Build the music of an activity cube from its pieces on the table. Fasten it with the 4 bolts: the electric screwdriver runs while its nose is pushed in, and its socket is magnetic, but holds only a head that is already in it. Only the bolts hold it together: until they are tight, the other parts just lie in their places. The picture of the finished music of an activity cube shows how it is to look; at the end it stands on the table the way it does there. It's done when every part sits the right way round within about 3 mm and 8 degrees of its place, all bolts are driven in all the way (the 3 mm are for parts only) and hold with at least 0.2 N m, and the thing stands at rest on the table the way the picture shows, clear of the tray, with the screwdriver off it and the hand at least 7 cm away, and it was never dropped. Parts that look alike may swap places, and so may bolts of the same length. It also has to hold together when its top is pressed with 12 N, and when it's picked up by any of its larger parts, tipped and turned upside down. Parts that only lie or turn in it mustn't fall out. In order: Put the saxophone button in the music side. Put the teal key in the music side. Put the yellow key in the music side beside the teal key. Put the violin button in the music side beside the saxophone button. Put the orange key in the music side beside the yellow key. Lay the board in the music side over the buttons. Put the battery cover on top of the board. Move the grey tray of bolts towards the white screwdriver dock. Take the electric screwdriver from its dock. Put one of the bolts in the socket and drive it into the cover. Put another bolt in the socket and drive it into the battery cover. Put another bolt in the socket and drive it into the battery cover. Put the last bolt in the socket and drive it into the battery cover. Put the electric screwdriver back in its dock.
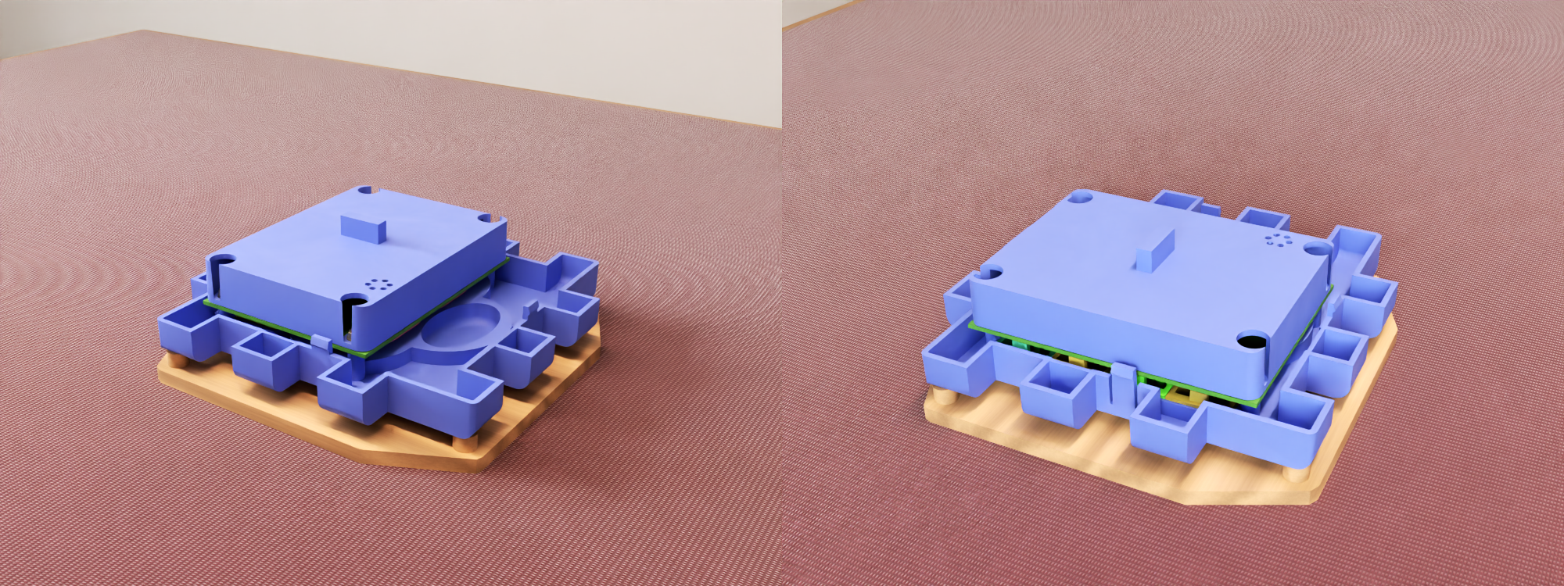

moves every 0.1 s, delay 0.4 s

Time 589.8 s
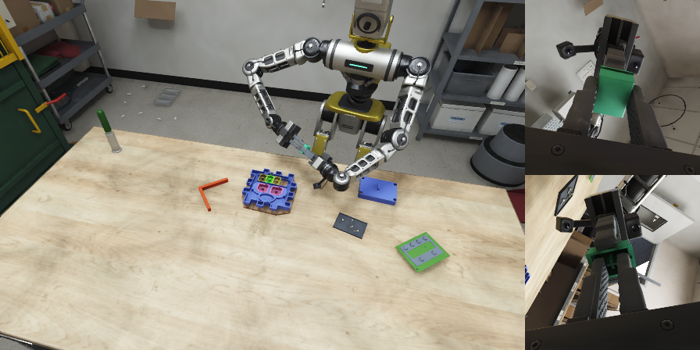C545 R545709499557504418557426536012e490674603 L545709499443496582441432456029e633693494

hold
R500500500500499500488
hold
hold
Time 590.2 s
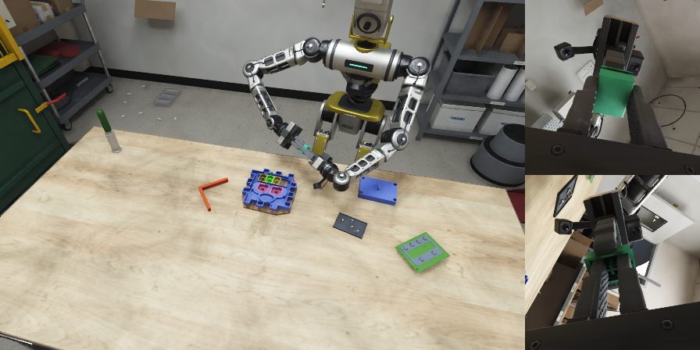C545 R546709498557504418557426536012e490675602 L545709499443496582441432456029e633693494

hold
hold
L500500500
hold
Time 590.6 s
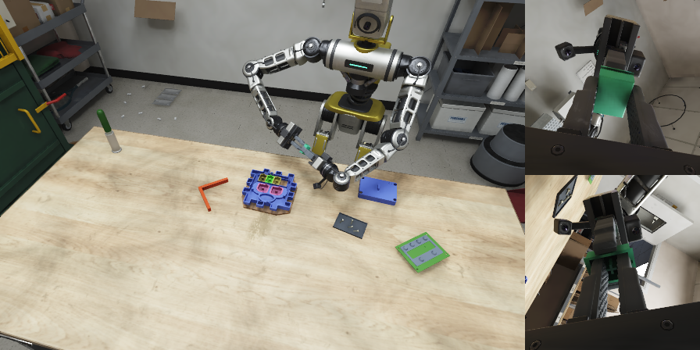C545 R546709498558504418557427537012e490674602 L545709499443496582441432456029e633693494

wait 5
L500500500500500500518
hold
L500499501
hold
L500500500
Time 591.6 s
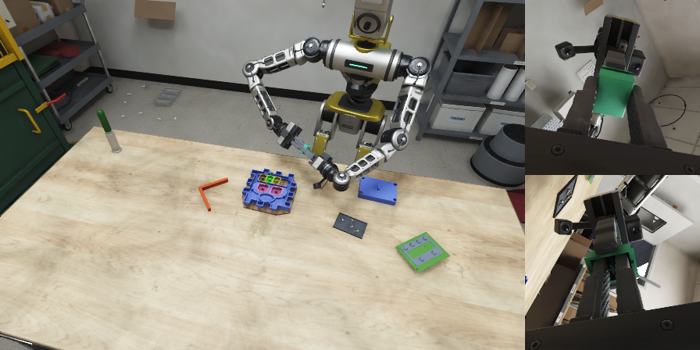C545 R546709498558504418557426537009e490674602 L545709499443496582441432456029e633693494

hold
L501500497
L504500493
L508500487
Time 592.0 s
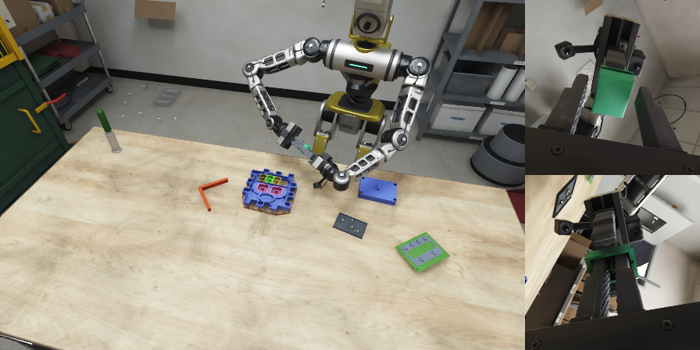C545 R546709498558504418557426537009e490674602 L545709499443496582441432456047e634693494

L512501480
L513501479e498494494
Re498498498 L511501483
L507501490
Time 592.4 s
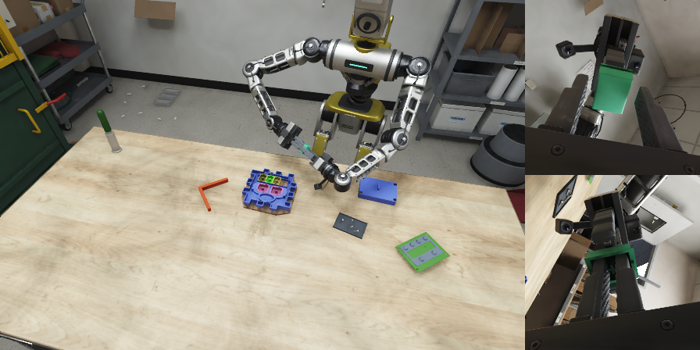C545 R546709498558504418557426537009e490674602 L546709497443496582441432456047e633693494

hold
hold
hold
L500500500
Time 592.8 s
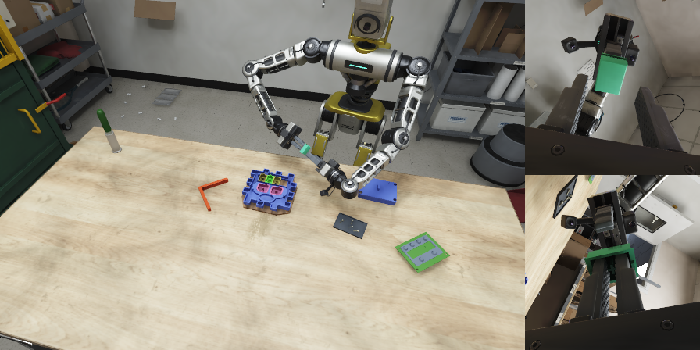C545 R546709498558504418557426537009e489674602 L552710489443496582441432456047e633690491

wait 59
R499500498 L501498500
R496499495500500501500 L504494500
R492499490499500504500 L509490501
R487501483497499510500 L517486504
R484502479495498517500 L520486506
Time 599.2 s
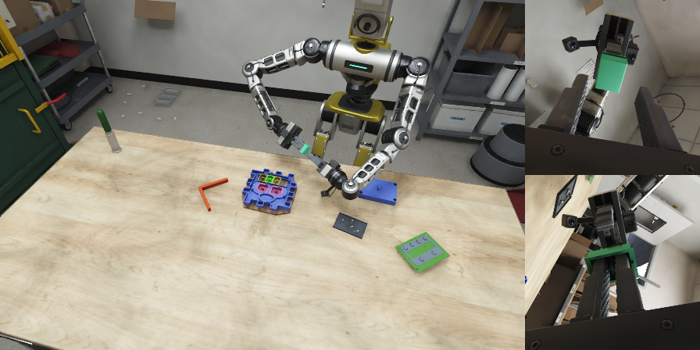C545 R546709498558504418557426537009e489674602 L552710489443496582441432456047e633690491

R484503480493497524500 L518489505
R486504483491496528500 L511494503
R487504486491495530500 L505498501
R488504488491495530500 L501499500
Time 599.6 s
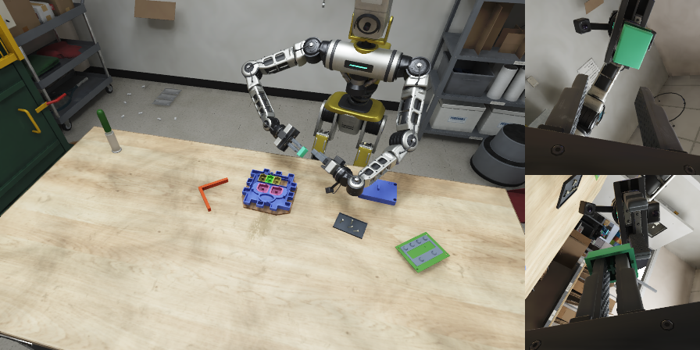C545 R541709491558508419566437541009e488672596 L558704490443496582441432456047e645693490

R489504489491493530500
R490504488491492530500
R490504488491491530500
R490505489492489529500
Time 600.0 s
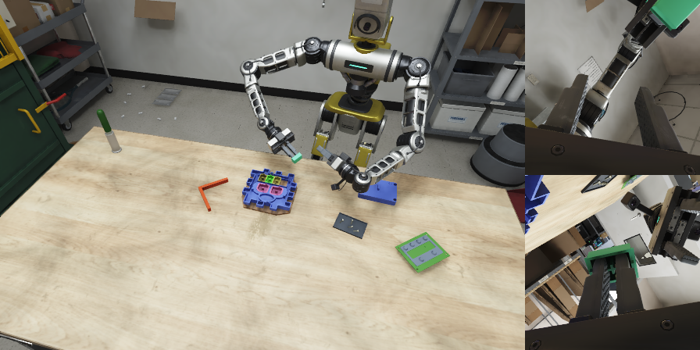C545 R535711484557523421582477553009e487667591 L561703491443496582441432456047e649694490

R490506489492488529500
R490506490492488529500
R491505491493487528500
R491504491493485528500
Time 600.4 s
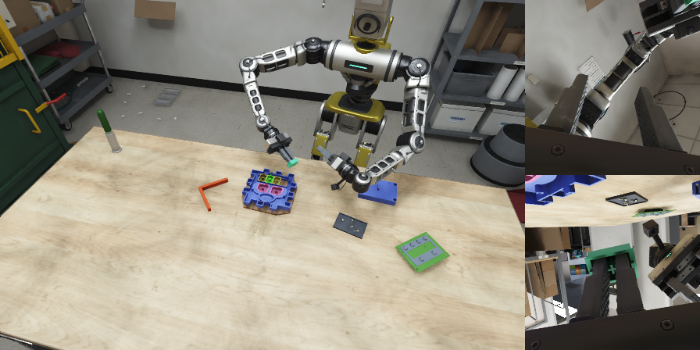C545 R531713479555537425573522564009e486660584 L561702491443496582441432456047e648694490

R491504491493484527500
R492505491494483526500
R492506491494482526500
R493506492494481526500
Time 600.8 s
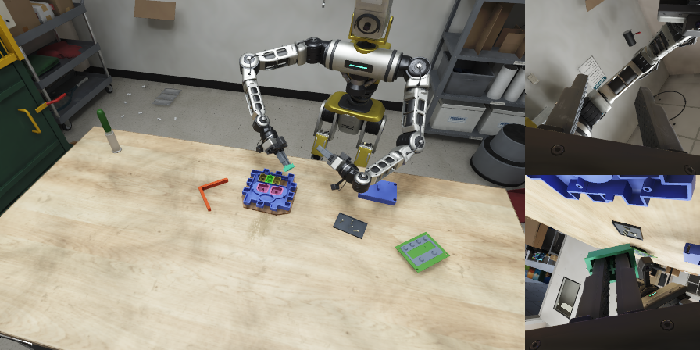C545 R527715475550552431542556572009e487653576 L561702491443496582441432456047e648694490

R494505493495481525500
R494505494495480524500
R493505495496478524500
R494505495496478523500
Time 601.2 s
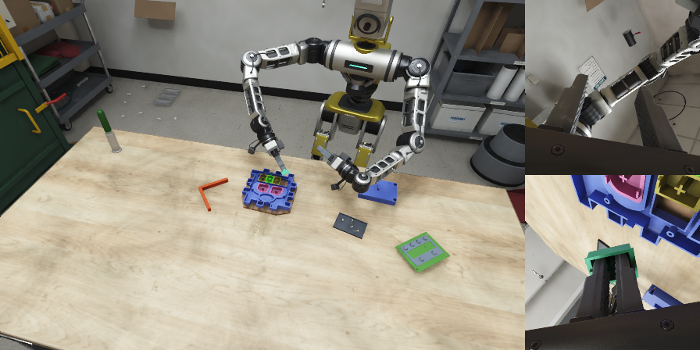C545 R524718472546563437502570571009e489649570 L561702491443496582441432456047e648694490

R495506495496477522500
R496507496497476521500
R497505496498476520500
R498505497498475520500
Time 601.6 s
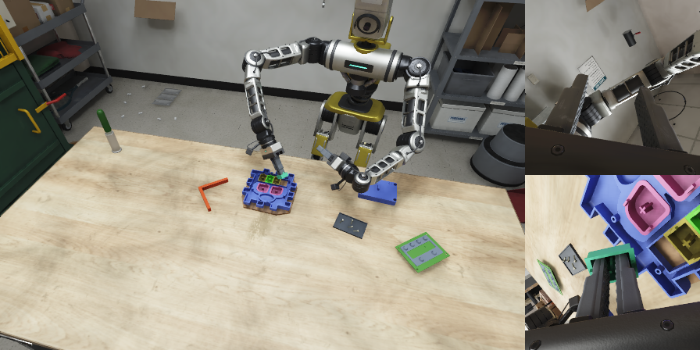C545 R521720469539575447450566556009e492645562 L561702491443496582441432456047e648694490

R497505498499474519500e510495485
R497506499500473518500
R498505500500473517500
R500506502500473517500
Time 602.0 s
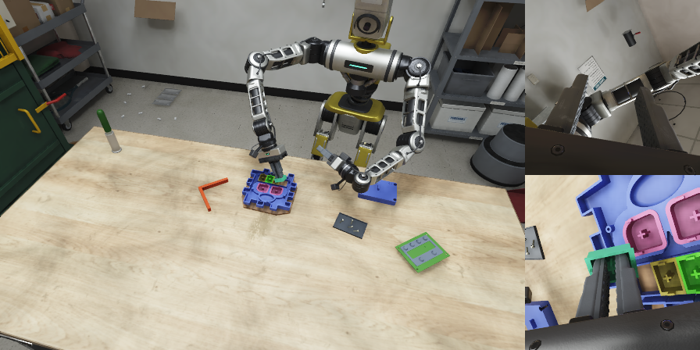C545 R519723467532585457416546528009e496644555 L561702491443496582441432456047e648694490

R500505503501472516500
R501505504502471515500
R501506504503471514500
R502506505503471513500
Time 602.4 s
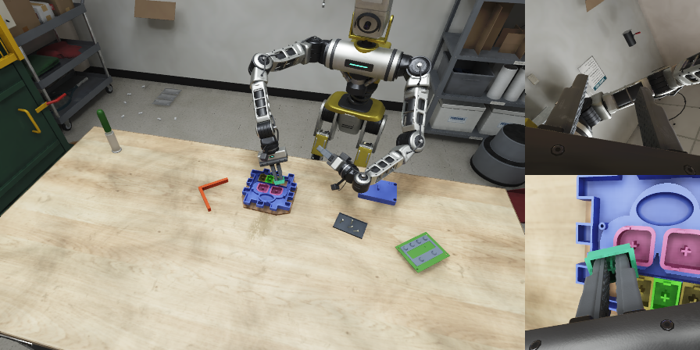C545 R518725468524592468403521489009e500643550 L561703491443496582441432456047e648694490

R503505506504470511500
R503505508505470511500
R505506509505470510500
R506506510505470509500
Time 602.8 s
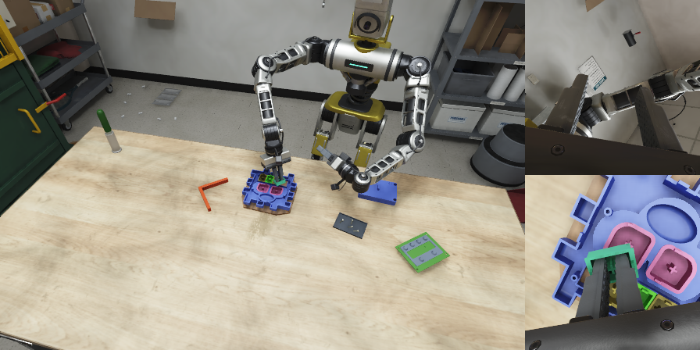C545 R519727469516596479412504453009e503643546 L561702491443496582441432456047e648694490

R508506511506472508500
R508506510506477506500
R507504508504484504500
R504503506502490502500
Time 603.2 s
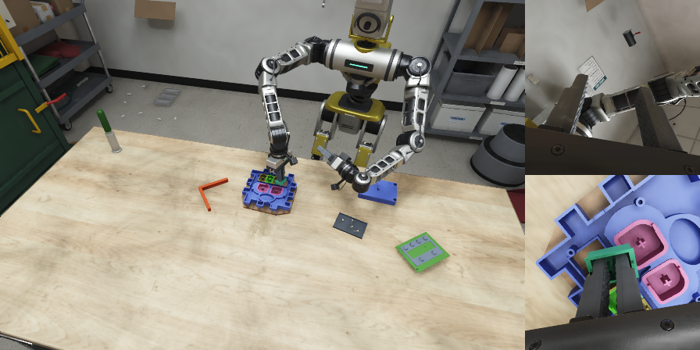C545 R520730473507599491442497419009e506644543 L561702491443496582441432456047e648694490

R502501503
hold
hold
hold
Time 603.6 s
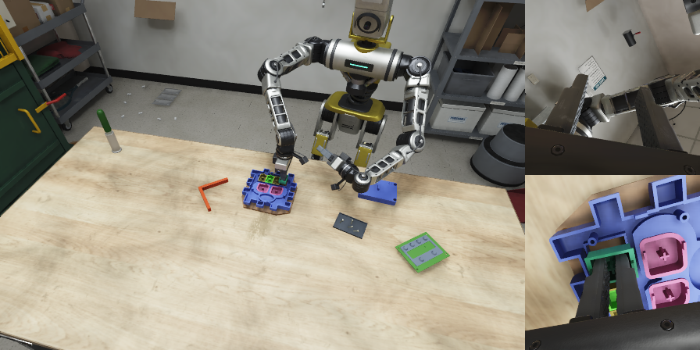C545 R523732477500600499471499404009e509644540 L561702491443496582441432456047e648694490

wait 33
R500501500
R500503500
R500504500
R501503500
R501502500
